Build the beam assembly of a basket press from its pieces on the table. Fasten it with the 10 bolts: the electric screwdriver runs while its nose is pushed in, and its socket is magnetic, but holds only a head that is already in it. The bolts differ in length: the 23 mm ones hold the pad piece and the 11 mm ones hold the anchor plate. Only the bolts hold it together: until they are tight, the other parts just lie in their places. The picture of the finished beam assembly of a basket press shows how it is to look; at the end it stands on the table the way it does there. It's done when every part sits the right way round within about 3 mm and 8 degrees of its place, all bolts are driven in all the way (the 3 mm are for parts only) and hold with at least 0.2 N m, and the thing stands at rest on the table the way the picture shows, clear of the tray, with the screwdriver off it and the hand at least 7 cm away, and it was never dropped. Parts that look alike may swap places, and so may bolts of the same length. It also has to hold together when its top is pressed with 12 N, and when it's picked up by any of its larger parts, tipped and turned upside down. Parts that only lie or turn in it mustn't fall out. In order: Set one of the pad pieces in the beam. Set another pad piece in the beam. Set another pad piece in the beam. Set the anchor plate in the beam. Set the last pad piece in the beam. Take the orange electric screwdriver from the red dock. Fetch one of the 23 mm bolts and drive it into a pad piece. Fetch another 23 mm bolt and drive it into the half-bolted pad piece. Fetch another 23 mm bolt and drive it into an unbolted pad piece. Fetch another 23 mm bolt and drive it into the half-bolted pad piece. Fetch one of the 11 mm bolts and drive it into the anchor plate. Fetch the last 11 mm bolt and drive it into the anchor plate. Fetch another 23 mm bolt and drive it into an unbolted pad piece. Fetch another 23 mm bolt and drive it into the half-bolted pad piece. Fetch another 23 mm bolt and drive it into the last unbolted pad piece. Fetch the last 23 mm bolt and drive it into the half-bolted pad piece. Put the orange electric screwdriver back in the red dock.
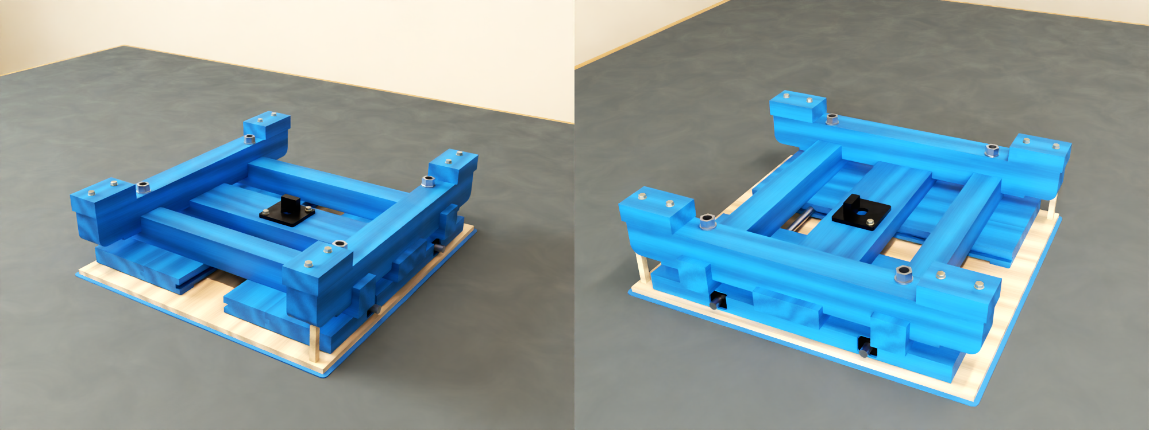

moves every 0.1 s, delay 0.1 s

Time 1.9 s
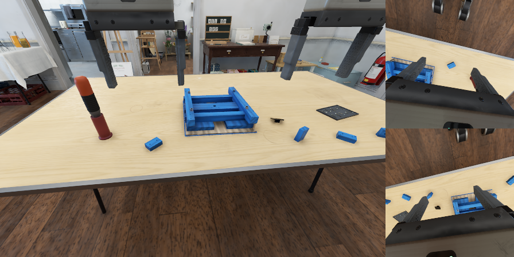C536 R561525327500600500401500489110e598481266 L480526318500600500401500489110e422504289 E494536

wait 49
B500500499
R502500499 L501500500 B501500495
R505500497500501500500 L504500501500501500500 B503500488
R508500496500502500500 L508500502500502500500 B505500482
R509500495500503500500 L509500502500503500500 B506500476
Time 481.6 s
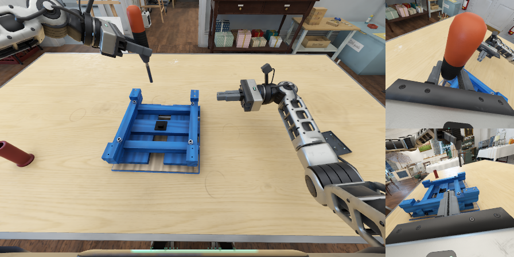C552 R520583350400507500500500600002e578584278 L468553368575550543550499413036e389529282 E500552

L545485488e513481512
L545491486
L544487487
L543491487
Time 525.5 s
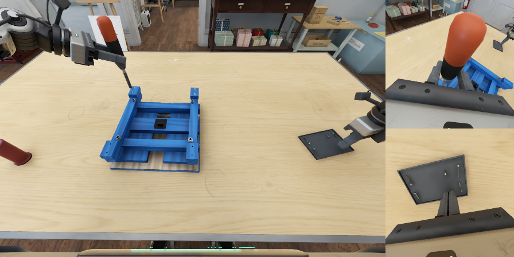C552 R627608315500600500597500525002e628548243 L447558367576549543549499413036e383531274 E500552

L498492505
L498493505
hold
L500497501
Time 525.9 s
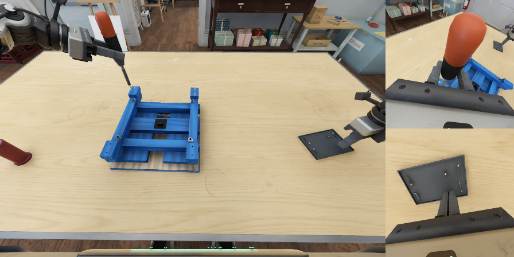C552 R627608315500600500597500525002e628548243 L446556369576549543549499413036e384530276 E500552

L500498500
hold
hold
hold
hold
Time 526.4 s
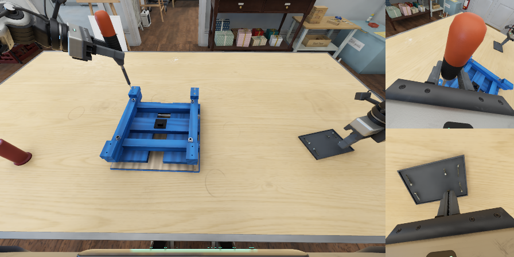C552 R627608315500600500597500525002e628548243 L446556369576549543549499413036e384530276 E500552

hold
hold
hold
hold
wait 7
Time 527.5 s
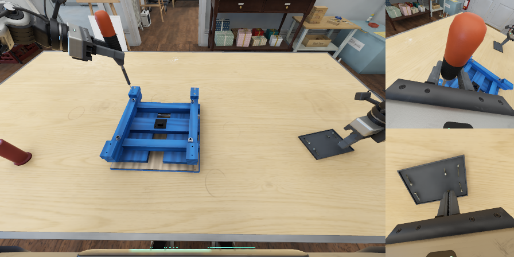C552 R627608315500600500597500525002e628548243 L446556369576549543549499413036e384530276 E500552

hold
hold
hold
hold
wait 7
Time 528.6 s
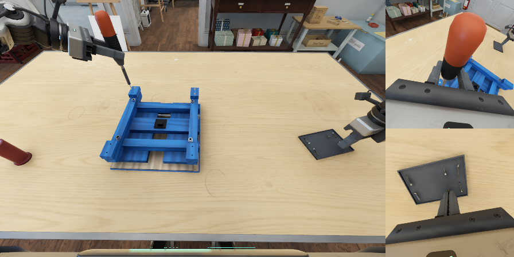C552 R627608315500600500597500525002e628548243 L446556369576549543549499413036e384530276 E500552

hold
hold
hold
hold
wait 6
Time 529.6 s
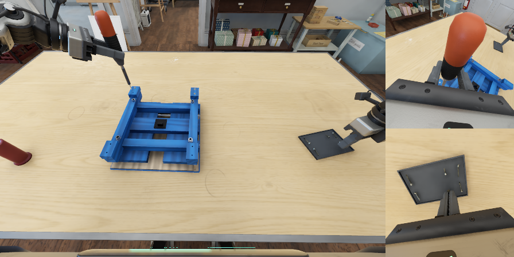C552 R627608315500600500597500525002e628548243 L446556369576549543549499413036e384530276 E500552

hold
hold
hold
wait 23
L501499498
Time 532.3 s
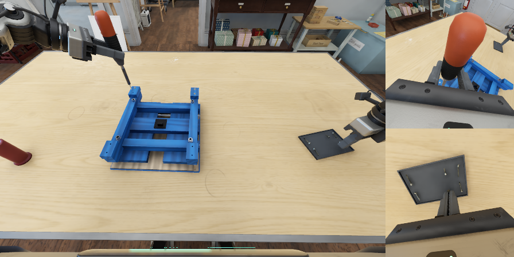C552 R627608315500600500597500525002e628548243 L446556369576549543549499413036e384530276 E500552

L503500496
L503500495
L502501495
L502502497
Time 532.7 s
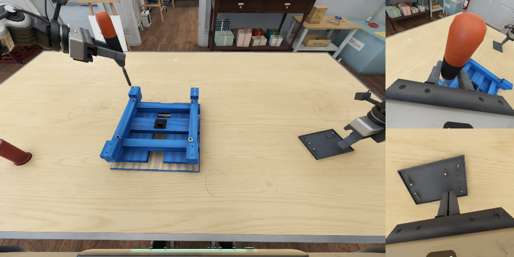C552 R627608315500600500597500525002e628548243 L447556367576549543549500413036e383530275 E500552

L501503499
L500502500
L499502500
L499502500
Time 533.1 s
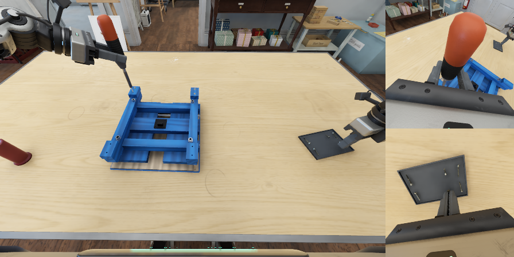C552 R627608315500600500597500525002e628548243 L447558367576549543549499413036e383531274 E500552

L500502499
L500501499
hold
hold
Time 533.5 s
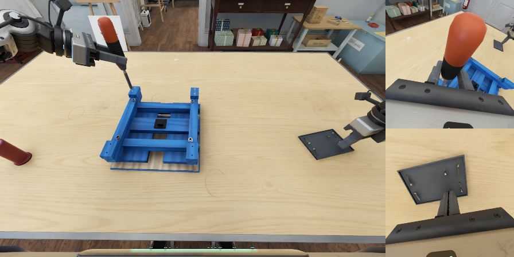C552 R627608315500600500597500525002e628548243 L447559367576549543549500413036e383531274 E500552

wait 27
L500500500
R498497500500499501500 L500501500
R495495501500498502500 L500502500
R489492504500495504500 L500504500
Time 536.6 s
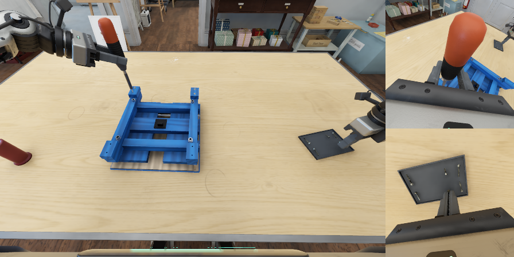C552 R627608315499600500597501525002e628548243 L447559367576549543549499413036e383531274 E500552

R481490506499493507500 L500507500
R473487509499490511500 L500507500
R466484512500486514500 L500505500
R458484513501484516500 L500505500
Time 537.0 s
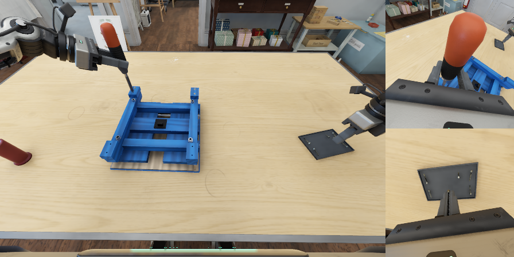C552 R619603318489599498593511536002e626550247 L447562367576549543549499413036e383532274 E500552

R453486514502483517500 L500507499
R452487515503482518500
R453488516504482519500 L500505500
R453488516505483519500e487509522
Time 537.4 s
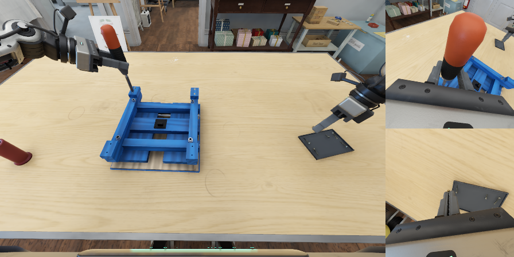C552 R599596324464593495575531559002e621557256 L447563367576548543549500413036e383533275 E500552

R453487516506484519500 L500506500
R453487516507485520500
R452489516508485520500
R453489515510486520500
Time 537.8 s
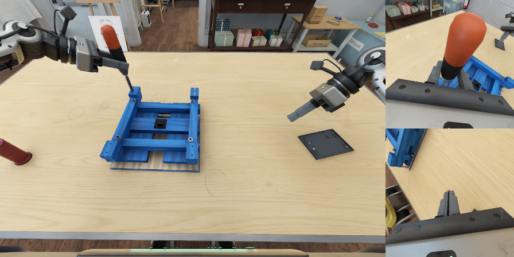C552 R578591331440580491545543578002e614562266 L447563367576548543549500413036e383533275 E500552

R453489515511487520500
R453490515511489520500
R453491515512490520500
R454491515513490520500
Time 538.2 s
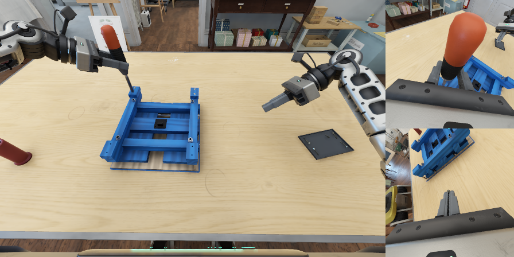C552 R556586338421560487515539591002e604568274 L447563367576548543549500413036e383533275 E500552

R455491516513491520500 L500505500
R457492515513493519500
R459493515514495519500
R465495512512496516500 L501505500
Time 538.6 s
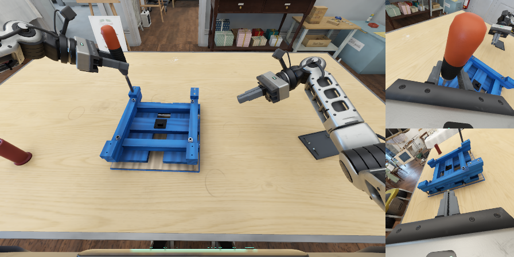C552 R536582345408536485492520598002e591573282 L447563367576548543549499413036e383533275 E500552

R472497509509497513500
R481498507507498509500
R487499504505499506500
R493499502
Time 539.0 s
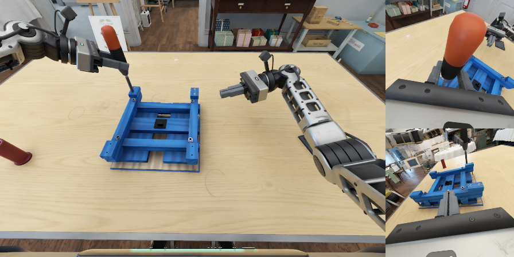C552 R524580349403518484484503599002e581575286 L447564367576548543549499413036e383533275 E500552

R498500501500500501500 L501505500
hold
hold
L500505500
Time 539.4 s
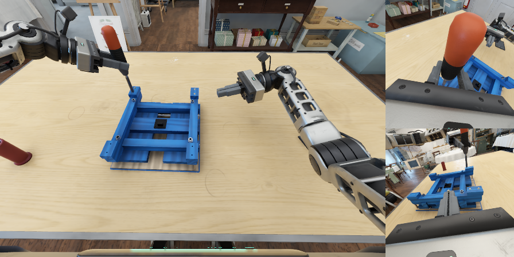C552 R522580349403516484484500599002e580575286 L447564367576549543549500413036e383533275 E500552

hold
L500505500
hold
hold
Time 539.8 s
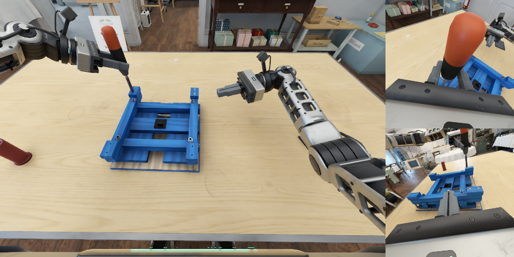C552 R522580349403516484484500599002e580575286 L447564367576548543549499413036e383533275 E500552

L500505500
hold
hold
L500505500
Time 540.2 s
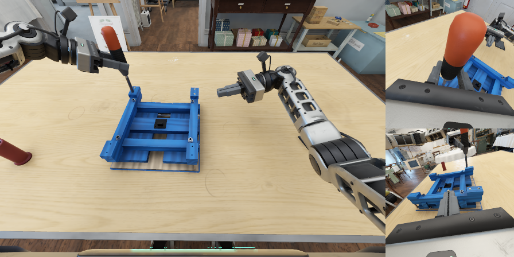C552 R522580349403516484484500599002e580575286 L447564367576548543549499413036e383533275 E500552

hold
hold
L500506500
hold
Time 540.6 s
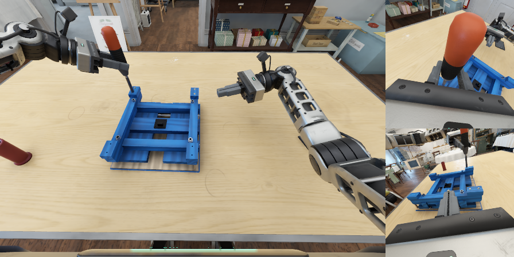C552 R522580349403516484484500599002e580575286 L447564367576548543549499413036e383533275 E500552

hold
hold
hold
hold
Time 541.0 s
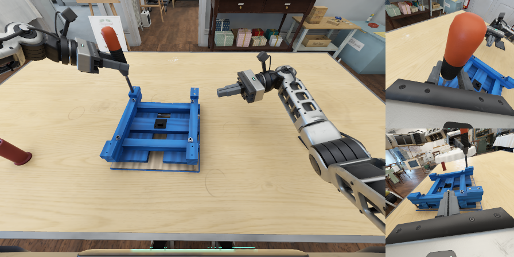C552 R522580349403516484484500599002e580575286 L447564367576548543549499413036e383534275 E500552

hold
hold
L501505500
hold
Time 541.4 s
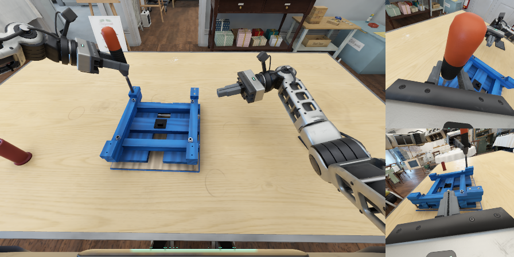C552 R522580349403516484484500599002e580575286 L447564367576548543549499413036e383534275 E500552

L501505500
hold
hold
L500505500
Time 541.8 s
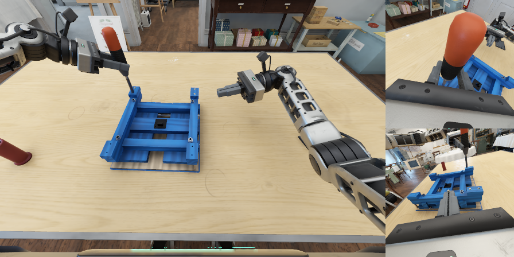C552 R522580349403516484484500599002e580575286 L447564367576548543549499413036e383534275 E500552

hold
hold
hold
hold
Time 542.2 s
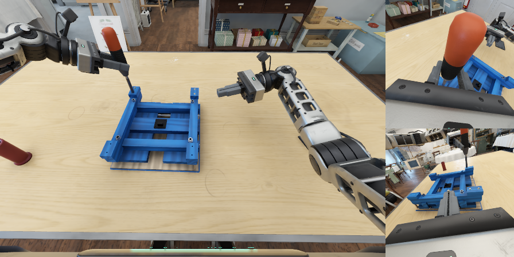C552 R522580349403516484484500599002e580575286 L447565367576548543550499413036e383534275 E500552

hold
hold
hold
hold
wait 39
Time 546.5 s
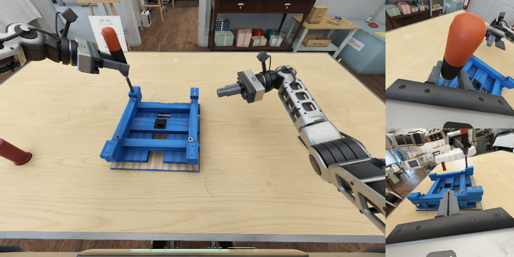C552 R522580349403516484484500599002e580575286 L447564367576548543549499413036e383534275 E500552

hold
hold
hold
hold
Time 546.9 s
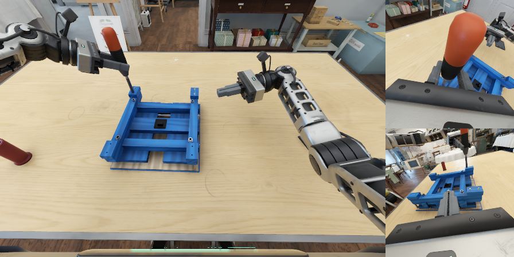C552 R522580349403516484484500599002e580575286 L447564367576548543549499413036e383534275 E500552

hold
hold
hold
hold
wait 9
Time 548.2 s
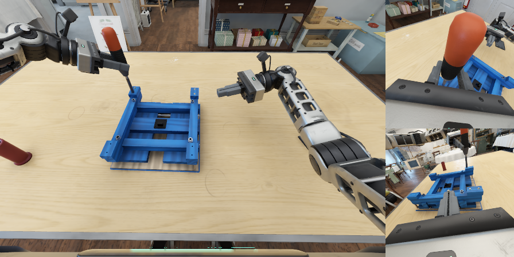C552 R522580349403516484484500599002e580575286 L447564367576548543549499413036e383534275 E500552

hold
hold
hold
hold
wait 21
